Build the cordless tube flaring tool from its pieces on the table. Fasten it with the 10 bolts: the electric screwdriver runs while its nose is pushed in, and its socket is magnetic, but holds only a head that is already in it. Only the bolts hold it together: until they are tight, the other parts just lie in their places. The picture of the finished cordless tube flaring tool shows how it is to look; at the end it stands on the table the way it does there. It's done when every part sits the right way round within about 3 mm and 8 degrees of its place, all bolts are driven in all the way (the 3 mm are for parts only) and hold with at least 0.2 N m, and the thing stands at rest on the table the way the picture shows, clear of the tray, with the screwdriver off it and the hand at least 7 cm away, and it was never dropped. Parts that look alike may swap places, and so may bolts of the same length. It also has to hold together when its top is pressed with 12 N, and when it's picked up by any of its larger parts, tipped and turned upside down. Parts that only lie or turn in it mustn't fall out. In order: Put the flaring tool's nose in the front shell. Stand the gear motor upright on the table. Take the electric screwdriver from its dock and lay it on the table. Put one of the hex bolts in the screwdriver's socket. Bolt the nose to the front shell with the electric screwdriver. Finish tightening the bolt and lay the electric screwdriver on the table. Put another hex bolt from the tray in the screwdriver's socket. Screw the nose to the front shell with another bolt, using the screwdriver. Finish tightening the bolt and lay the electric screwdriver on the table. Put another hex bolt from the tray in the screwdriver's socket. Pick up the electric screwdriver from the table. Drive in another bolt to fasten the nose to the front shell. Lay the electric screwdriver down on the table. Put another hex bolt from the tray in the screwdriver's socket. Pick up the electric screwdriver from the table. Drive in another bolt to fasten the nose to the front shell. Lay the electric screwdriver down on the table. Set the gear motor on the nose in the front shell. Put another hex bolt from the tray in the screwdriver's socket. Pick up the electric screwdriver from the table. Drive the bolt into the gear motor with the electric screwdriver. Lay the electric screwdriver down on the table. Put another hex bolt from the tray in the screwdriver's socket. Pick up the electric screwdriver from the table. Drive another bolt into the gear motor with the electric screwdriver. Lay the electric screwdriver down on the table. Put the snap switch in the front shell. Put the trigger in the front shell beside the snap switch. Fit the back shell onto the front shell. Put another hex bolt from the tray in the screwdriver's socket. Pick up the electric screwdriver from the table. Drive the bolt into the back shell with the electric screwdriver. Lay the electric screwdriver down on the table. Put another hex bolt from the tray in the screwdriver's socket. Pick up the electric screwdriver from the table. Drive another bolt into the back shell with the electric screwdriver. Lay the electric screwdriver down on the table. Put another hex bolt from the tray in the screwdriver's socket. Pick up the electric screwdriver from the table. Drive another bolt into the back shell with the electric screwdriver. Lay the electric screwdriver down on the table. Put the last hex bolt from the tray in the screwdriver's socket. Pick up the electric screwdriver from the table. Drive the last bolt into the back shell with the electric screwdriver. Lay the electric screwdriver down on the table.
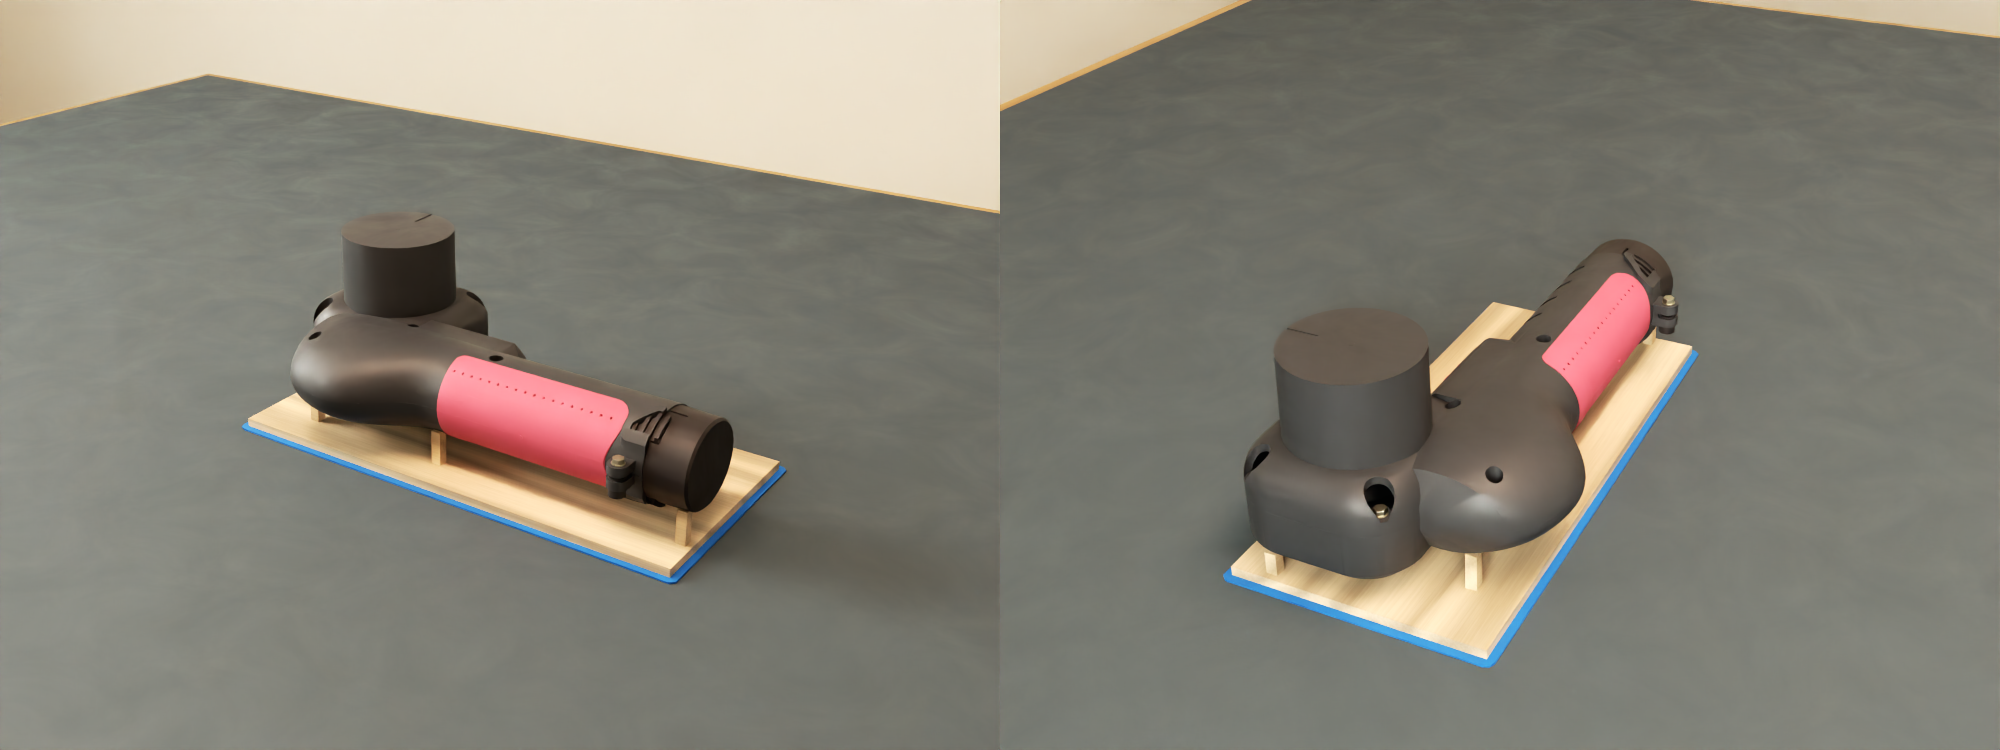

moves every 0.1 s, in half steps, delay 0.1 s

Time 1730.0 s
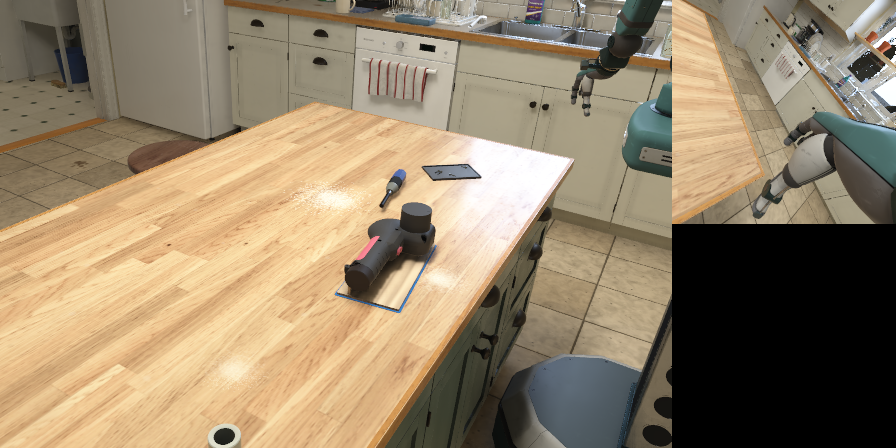C528 R678613656499600505495495600054t515497624i515589623m507544574e687482588

R401536487500480504500t500504499i501489486
R399534489498480504500t500501497i501490490
R397530489498480504500t500504493i501490497
R397530489500480504500t500510486i501488499
R397532489500480504500t500511484i501489500
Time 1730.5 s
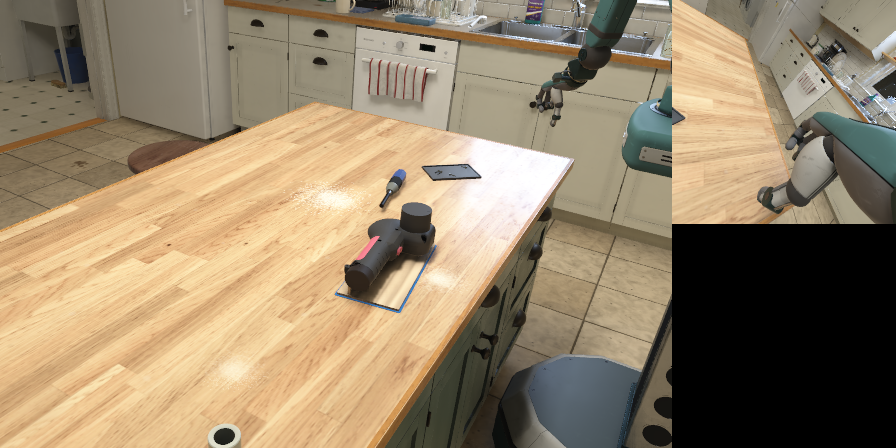C528 R654622654496600503477496597036t515507621i517571608m507544574e676487594

R397532489500480504500t501510487i501495500
R399532487500482504500t501509494i500497500
R399530485500482504500t501510498i500499500
R401530483498482504500t501511499
R399526479498482504500t501509500
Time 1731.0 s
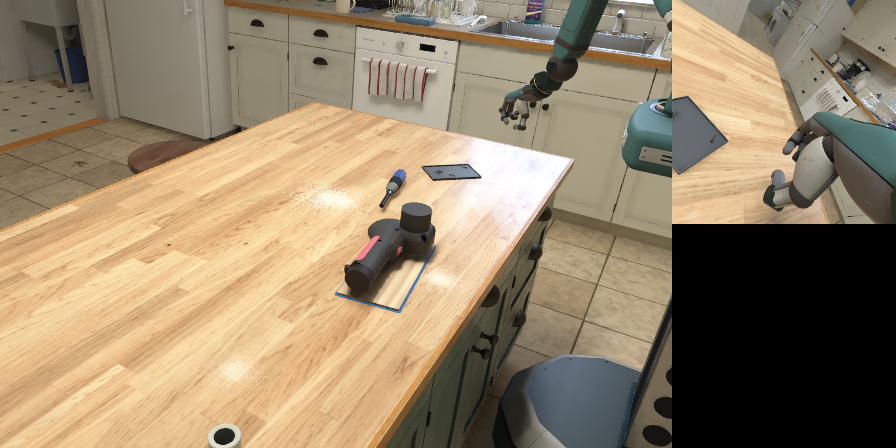C528 R627631650493600501460496591013t517525607i518563608m507544574e659497599

R400524477498482504500t500503499i501494498m500500499
R402524477498482504500t501507496i502488494m500500497
R408528478498484504500t501512494i503485492
R423532481500488504500t500497501i499505502m499500500
R443534487500490502500t500497503m499500502
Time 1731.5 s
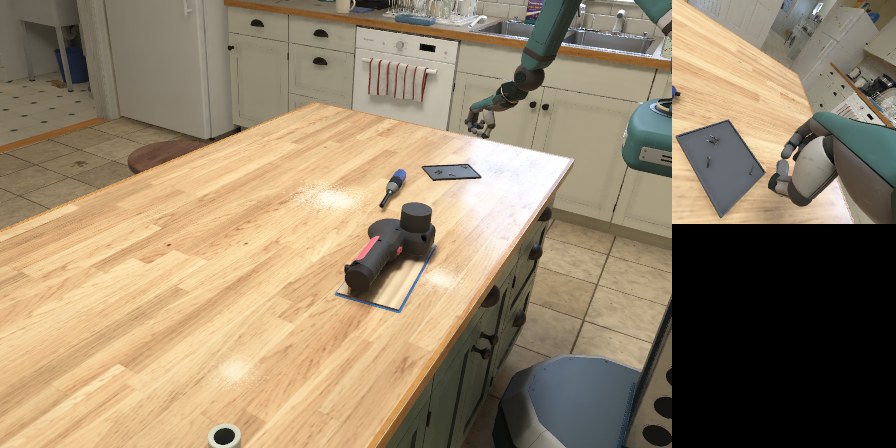C528 R603638645491600498447496585000t518536603i520551602m506544572e646505599

R463530491
R477524492500496502500
Rm500500501
R496504498
R500500500500500500500
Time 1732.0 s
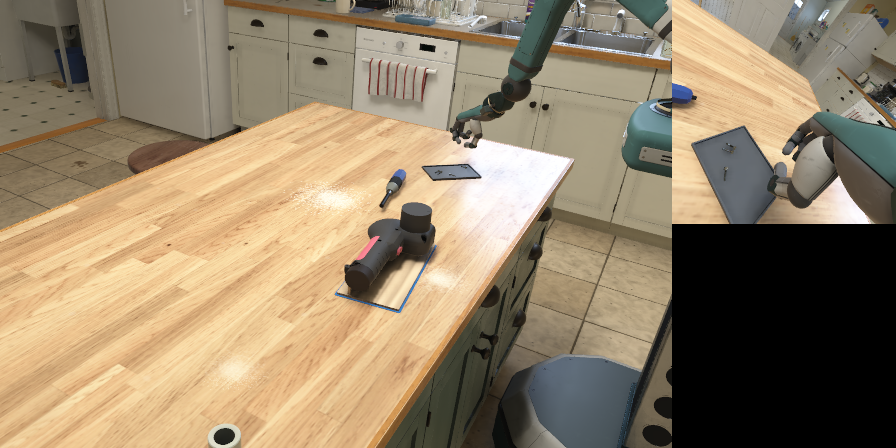C528 R598643644490599498445496583006t517532606i518562608m506544574e642509600

R500500500
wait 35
Rt500499500i500501500
R499506494498502502500
R495516486497504506500
R490528475495508510500
R483536468493510513500
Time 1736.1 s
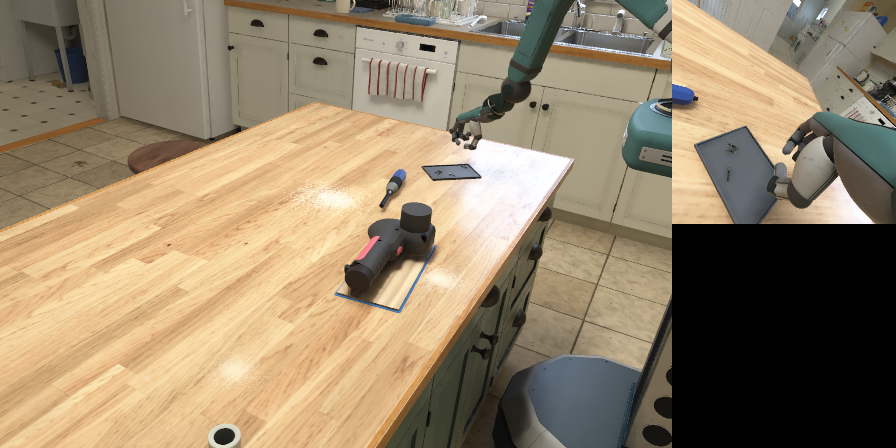C528 R597644643489599497446496584007t517531606i518563608m506544574e641510600

R481542464491512515500
R481546464491512515500
R485548467493510513500
R488552473493508511500
R492544481495506508500
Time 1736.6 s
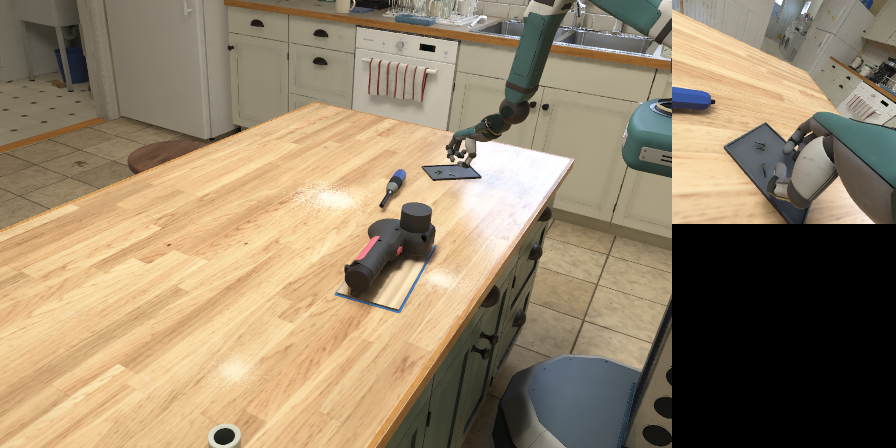C528 R593655634476597492455496589008t517531606i518563608m506544574e634520601

R495530491
R498514498
R500510498
hold
R498508500500500500500t500499502i500499500
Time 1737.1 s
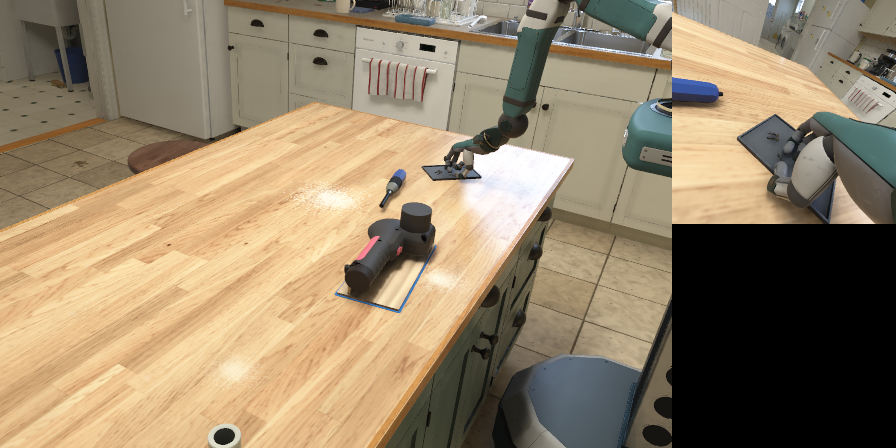C528 R591661632473596491457497590006t518532604i518563608m506544574e631526602

Rt500503502i500495500
R500508502
Ri500495500
Rt500502502i501495500
Ri501495500
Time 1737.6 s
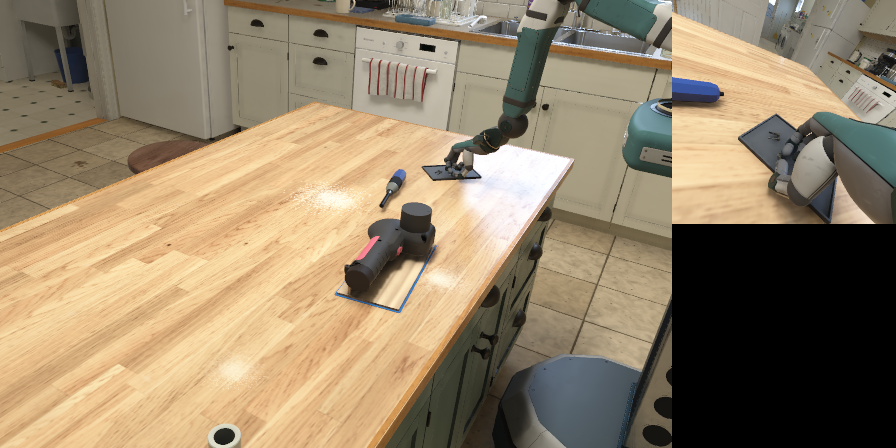C528 R591661631472596491458497590001t518535605i518558608m506544574e631526602

Rt499496502i500495500
Ri500495500
Rt499499501i500498499
Rt500502500i501497497m500500497
Rt500504500i501497497
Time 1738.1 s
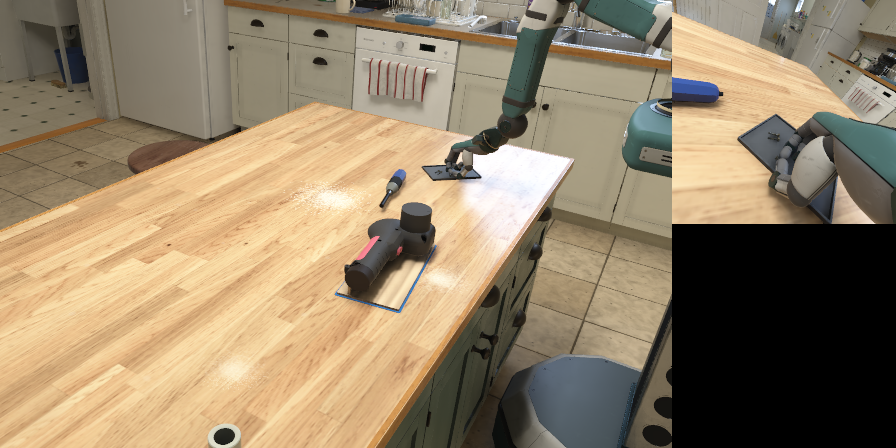C528 R591662632472596491458497590000t519536604i519552607m506544574e631526602

Rm500500497
Rm500500497
Ri500497499m500500497
Rt499503500m500500497
Rm500500497
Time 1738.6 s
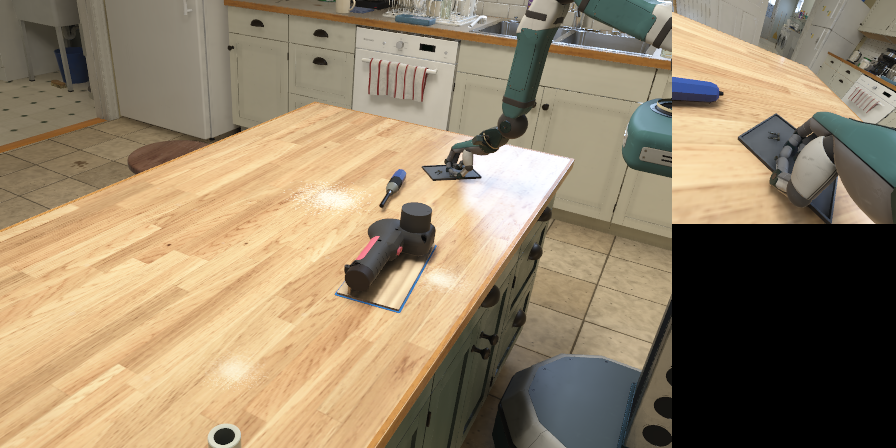C528 R591662632472596491458497590000t519537604i519552607m506544569e631527602

Rm500500497
Ri501496498m500500497
Rm500500497
hold
Rm500501498
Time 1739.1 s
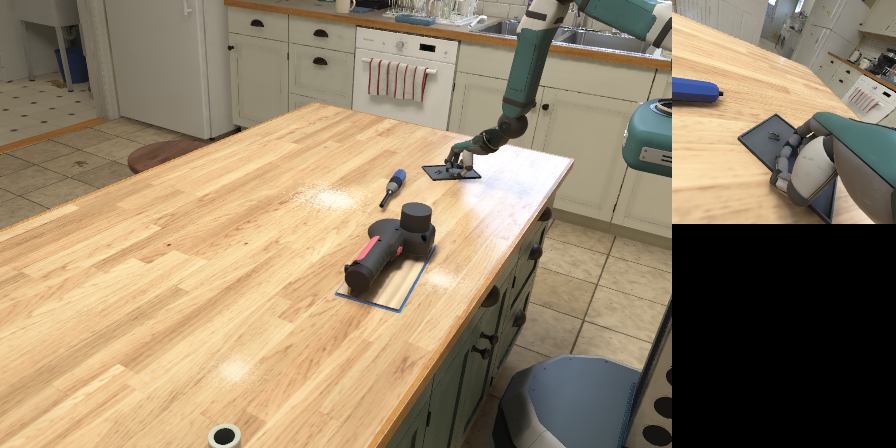C528 R591662632472596491458497590000t519538604i520552607m506544564e631527602

Rt499503500
hold
hold
hold
R500504502
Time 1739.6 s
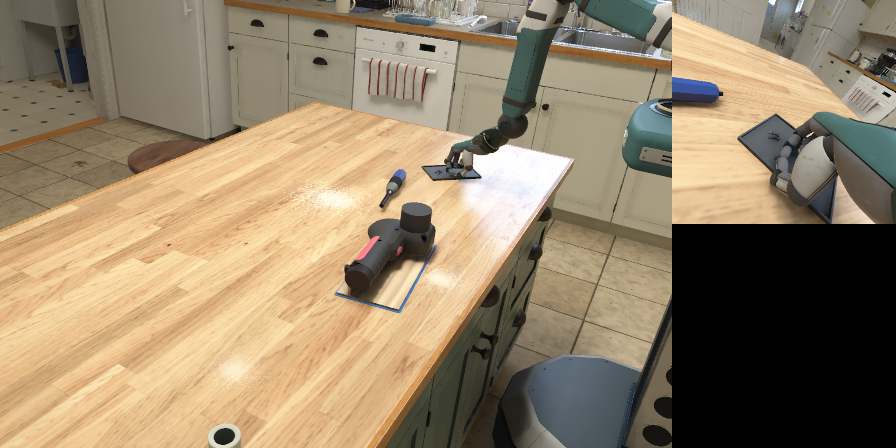C528 R591662632472596491458497591000t519538605i520552607m506545563e631527602

R502502502
R502498502
R502496500t500504499
R500490500i500496498
R500484500
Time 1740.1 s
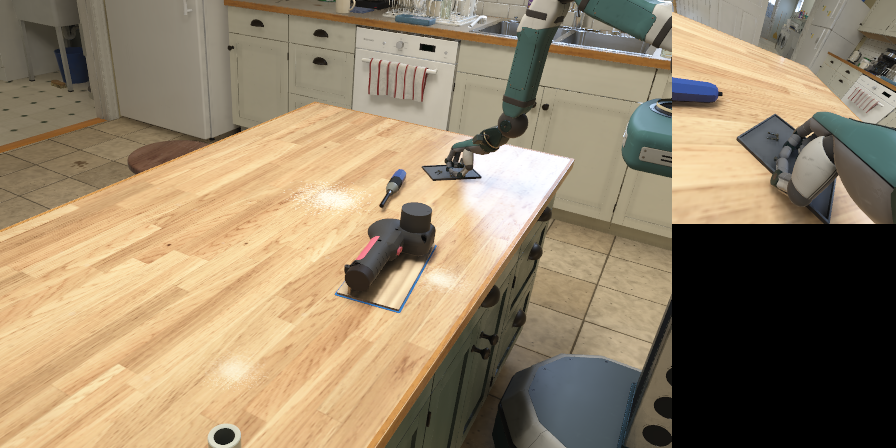C528 R591661632473596491458497590000t518538606i520551607m506545563e632526602

R500482500
Rt501505498i501495498
hold
Ri501495497
hold
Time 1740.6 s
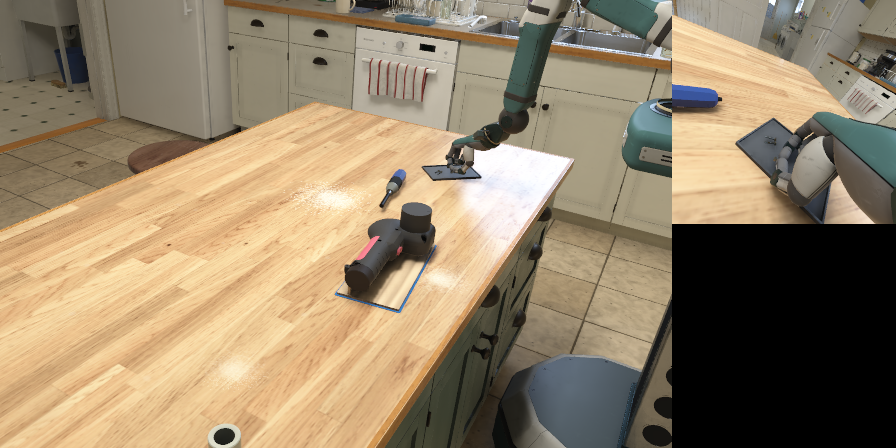C528 R591658632473596491457496590000t518538606i519551608m506545563e632523601

hold
hold
R500496500
R505478492500498498500
R507462485501492494500
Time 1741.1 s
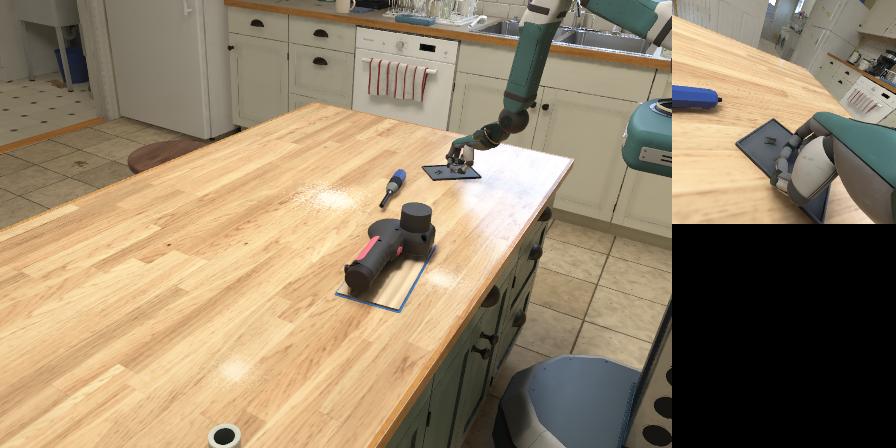C528 R591657631473596491457497590000t518538606i519551608m506545563e633522600

R508464481504476480500t500505497
R504478482507460466500
R501492486508452461500
R501498490508448461500
R501500492508446461500i501496498
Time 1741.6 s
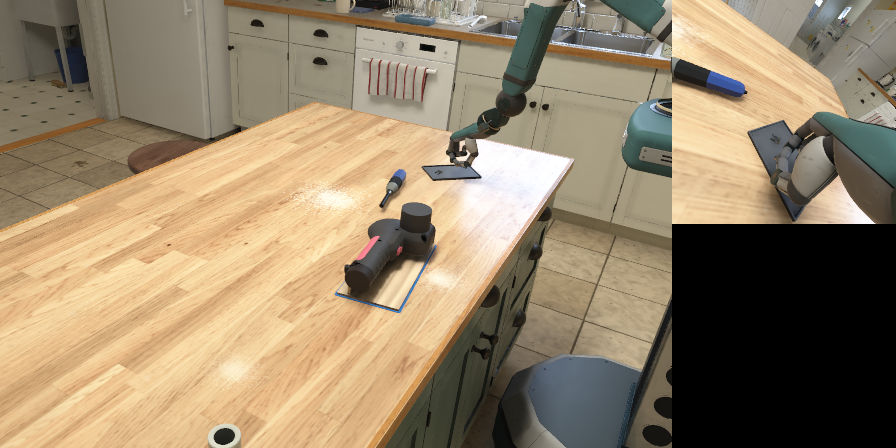C528 R594652628499600492434505575000t518538606i519551608m506545563e634514596

R501500492505446462500
R499502490503446464500
R499502490503444466500
R501502490501442468500
R501502490499442470500
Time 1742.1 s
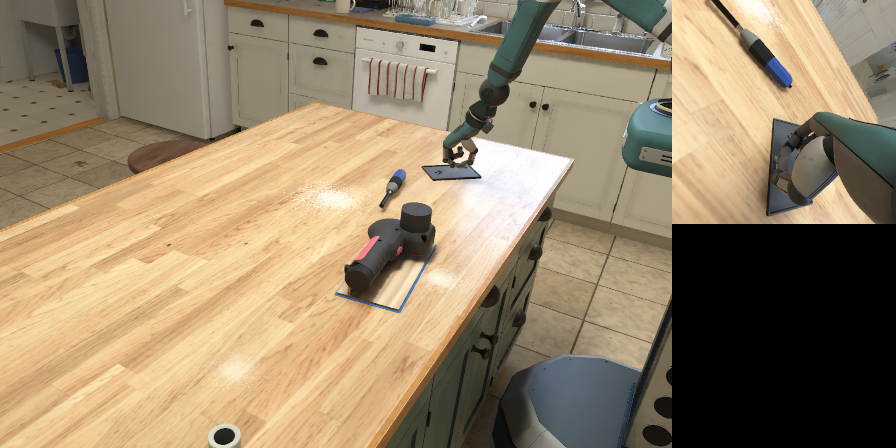C528 R595652626534594506410531530000t518539606i520551608m506545563e632513593

R501502490499442472500
R501502488497440472500t501506497
R501502490494440473500
R501502490494440475500
R501504490492440477500
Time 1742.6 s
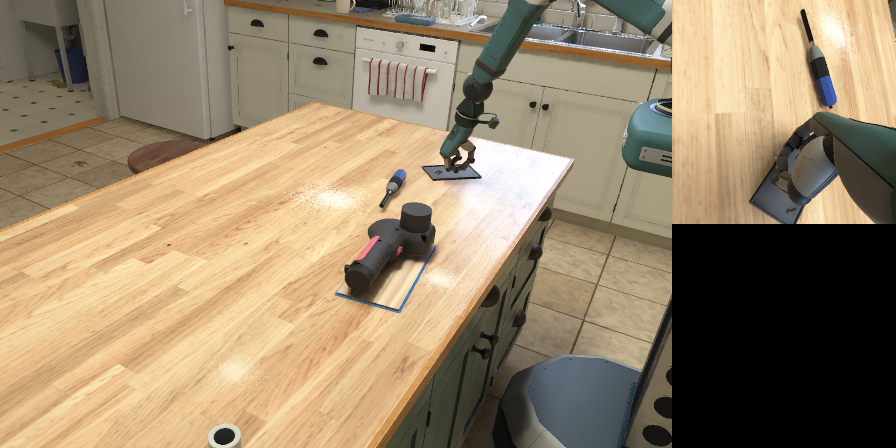C528 R596652624548584526417553481000t518539606i520551608m506545563e629516592

R501504488490440479500
R503502488488440479500
R503502488488438481500
R503502488485438483500
R505502488483440482500i500497498
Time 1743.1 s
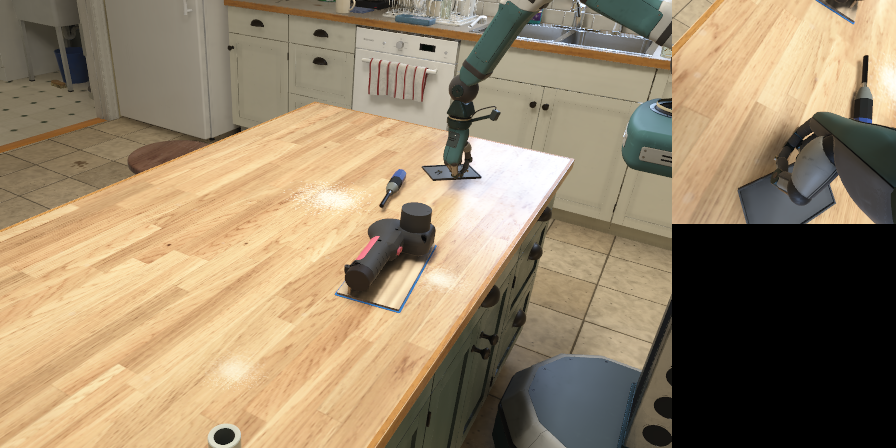C528 R596653622544580542447560441000t518539606i520551608m506545563e626520591

R507500489482440482500
R505500490479440486500
R505502488477440486500i501497499
R505502488475442488500
R505502490473442490500
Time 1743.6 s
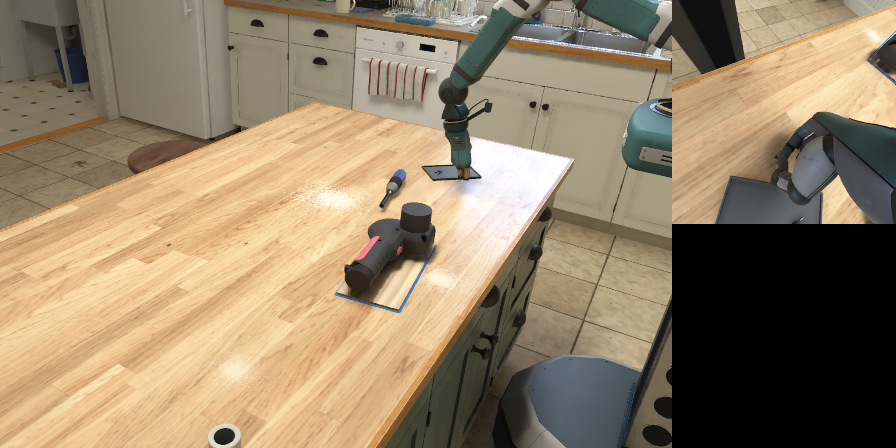C528 R597653619530583547495551414000t518539606i519551608m506545563e623524590

R505502490471442489500
R505502488469444491500i500496498
R505500488466446493500
R507500491464446495500
R507502493460448494500
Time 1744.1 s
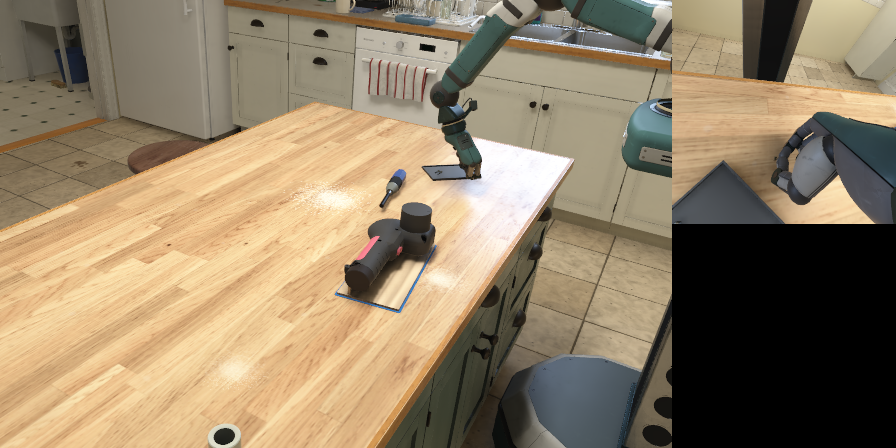C528 R599654616513594531547521415000t518540606i519552609m506545563e621530591

R507514489460450496500
R507526485462454499500
R508534483474470500500
R507538485490486499500
R505530488
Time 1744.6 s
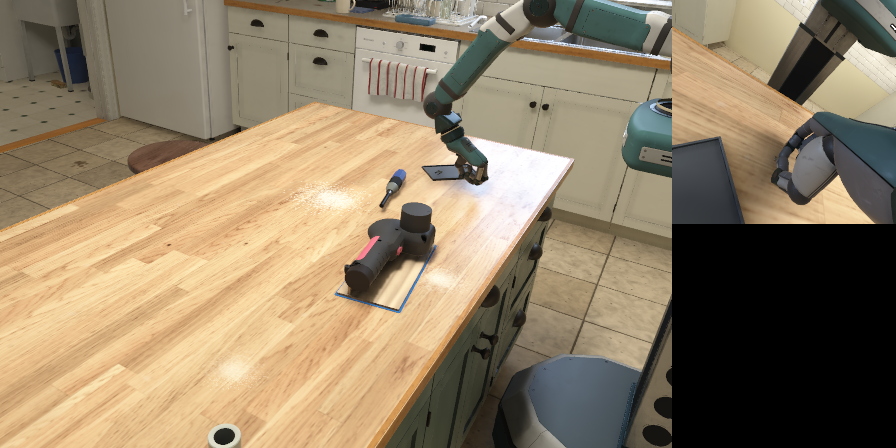C528 R600659612509599509573500431000t518540606i519552609m506545563e619538593

R503516494t501503498i501497498
R502506498500500500500t500501499i500499499
Rt500492501i499508500m500500502
R500504500t499490502i498512500m500499507
Rt500488503i499510500m500500505
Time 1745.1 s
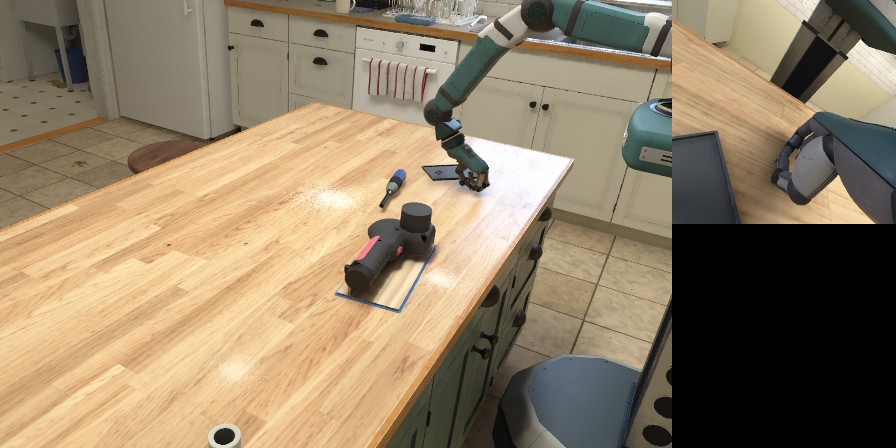C528 R601662610509599509573500432000t518538604i519555608m506545564e618541592

Rt499490504i499506500m500500503
Rt500496502m500498504
Rt500500501i500503500m500498504
Ri500501500m500500505
Rt500501499i500498499
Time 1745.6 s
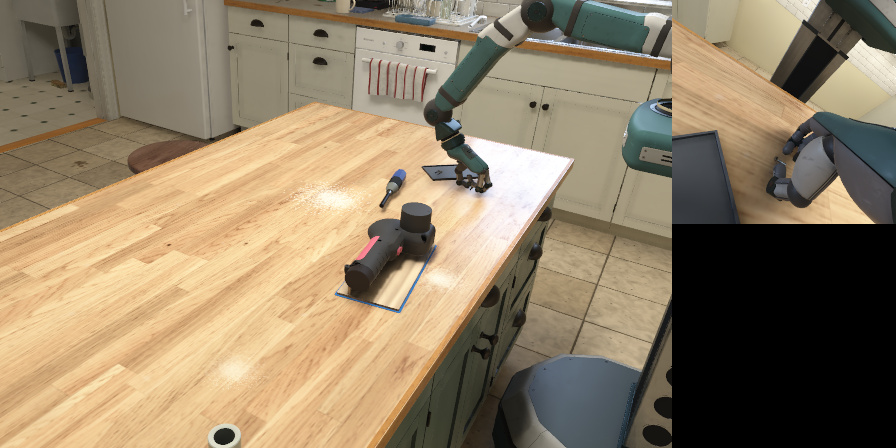C528 R601662610509599509573500432007t518530606i518564608m506542572e618541592

Rt500503498i501495498m500501499
Ri501494498m500500497
Rt500500501i500501501m500500501
R500484500
R498468500
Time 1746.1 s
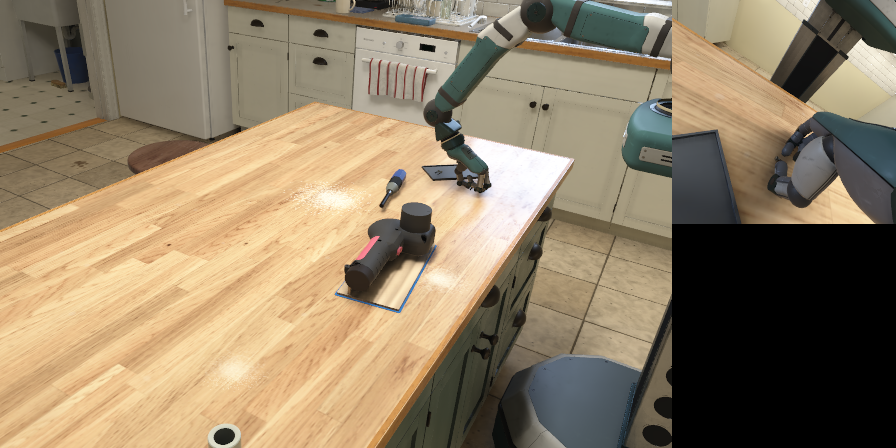C528 R601663610509599509573500432004t518532605i518560607m506543572e618542592

R498470502
hold
hold
R500500500
hold
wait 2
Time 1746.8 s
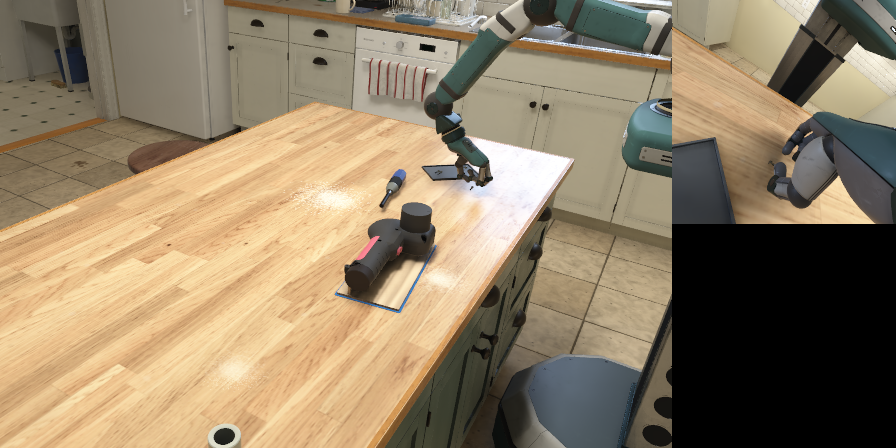C528 R600658611509599509573500432006t518531607i518563608m506543574e619538592

R500500500508508501500
R500498502518518502500
R500496504528532502500
R497496506536544503500
R497496508540552506500
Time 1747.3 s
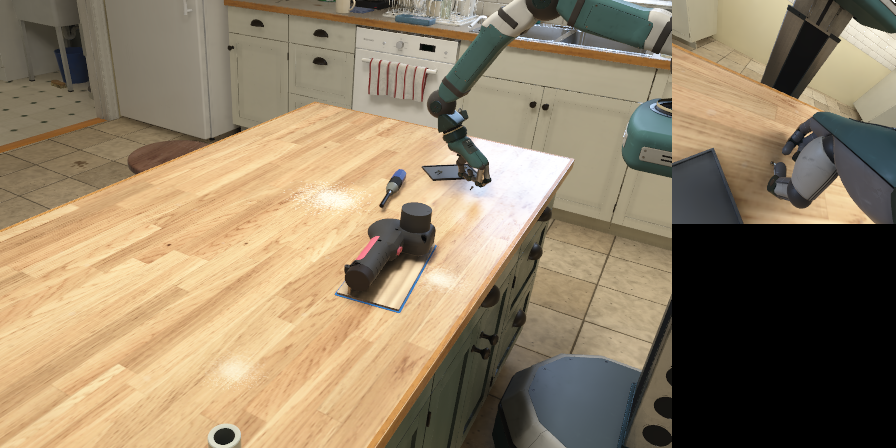C528 R600658612511596525557515419007t518531607i518563608m506543574e620533591

R497494508539554508500
R497494508535556509500
R497494510533556509500
R497494510531558511500
R499496510529560513500
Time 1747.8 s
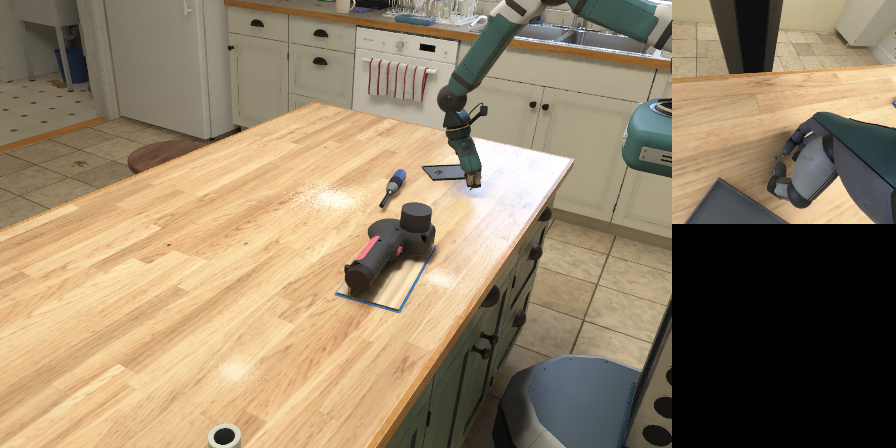C528 R600656615523586546511545411007t518531607i518563608m506543574e622525589

R499496510527560514500
R499494510523560514500
R499494510521560516500
R499494512520562518500
R499494512518562520500
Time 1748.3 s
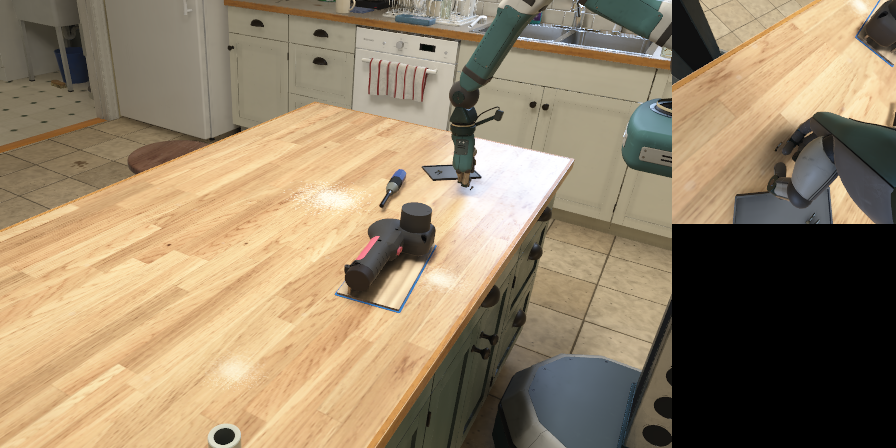C528 R600654617538580547458560432007t518531607i518563608m506543574e625519589

R499494510516562522500
R499494508512560521500
R499494508510562523500
R499494508510562525500
R499494508508562527500
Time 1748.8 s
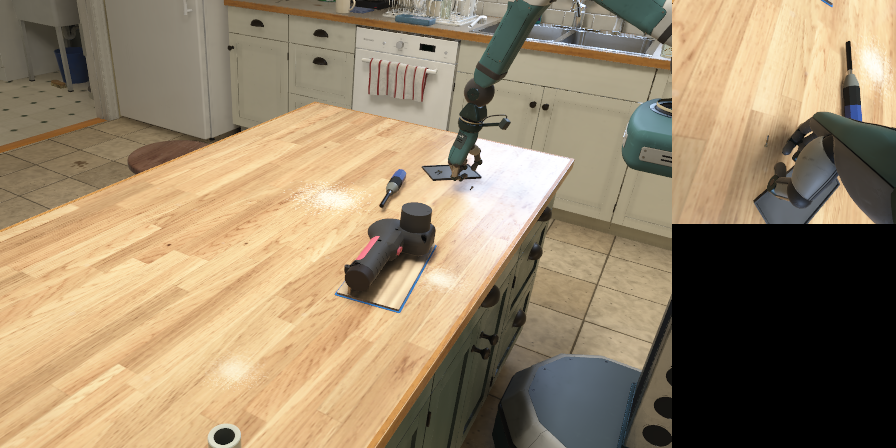C528 R600653619545583534422555469007t518531607i518563608m506543574e628515590

R497494508506560527500
R497494508503560528500
R499496508501560530500
R501496508501558532500
R501494508499556534500
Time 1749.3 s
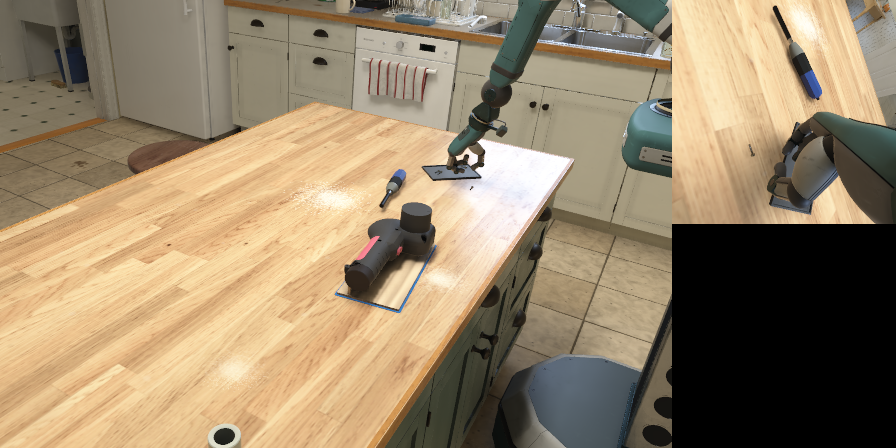C528 R599652620536592514407533518007t518531607i518563608m506543574e632511591

R501494508497556536500
R501496508495556536500
R503498508495554538500
R503498508495548536500
R501498506495538530500
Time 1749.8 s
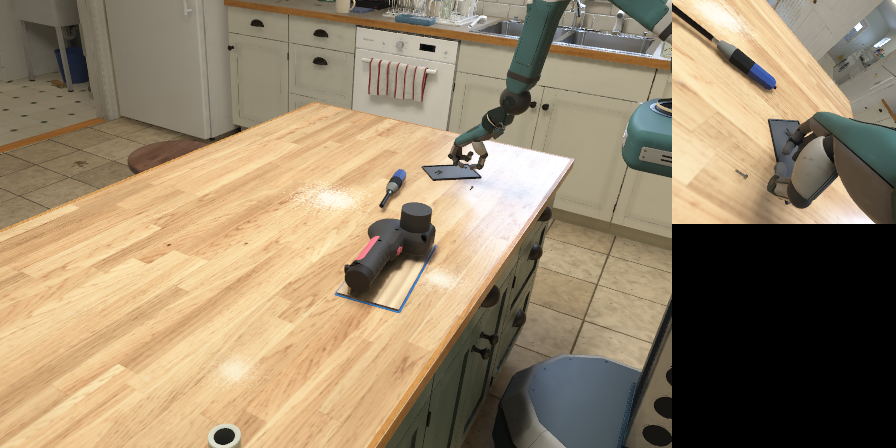C528 R598651622507600500422506562007t518531607i518563608m506543574e634511593

R502498504496528524500
R500498504496520518500
R500500502497512510500
hold
hold
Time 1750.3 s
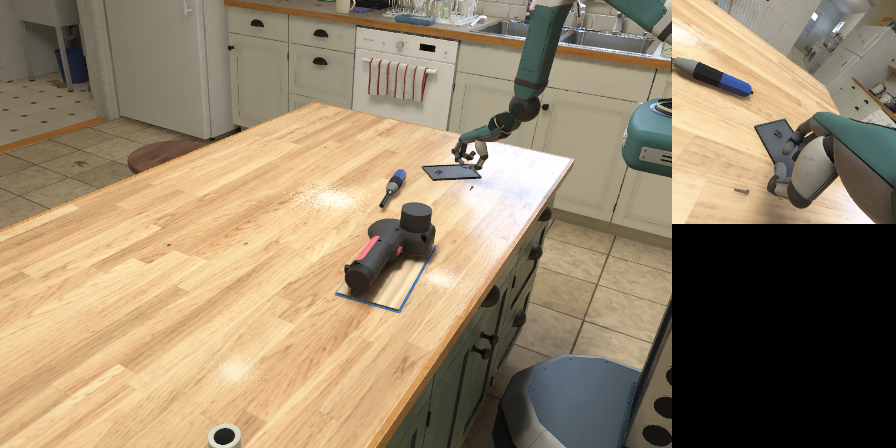C528 R598651623491599496435497576007t518531607i518563608m506543574e635513595

hold
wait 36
R502502496t500501500i500499500
R505510486500496498500t500503499i500497499m500500498
R508520473498494496500t500504498i500496498m500500497
R512530459497492494500m500500497
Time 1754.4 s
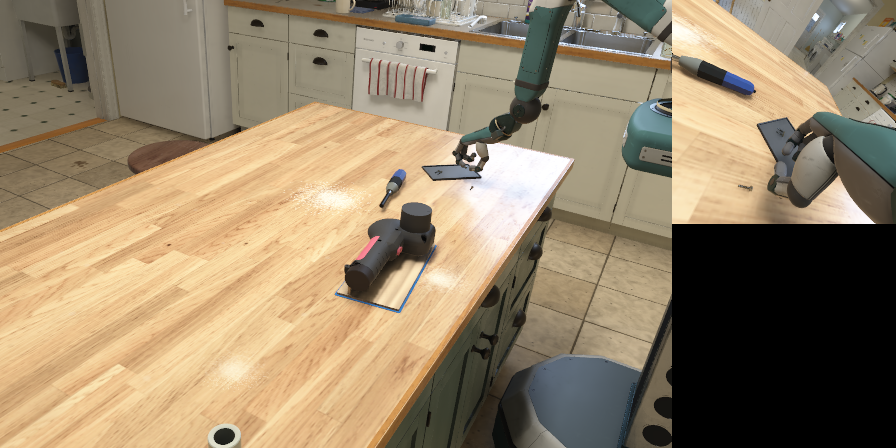C528 R598652621492600496434497575004t518533606i518561607m506543573e634513595

R512538455497490492500t500499501i500501501m500500502
R511544463497492494500m500500502
R506542474498494496500m500500502
R503530488m500500501
R500514496
